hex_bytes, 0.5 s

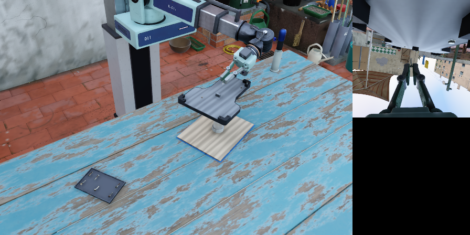R 182 625 961, -69 34 -64, 72 21 -67, 6. Base. Camera 878, 0 65 76, 100 0 0

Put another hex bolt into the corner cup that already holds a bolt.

9398FA39C65A52A9AEEEB800800800
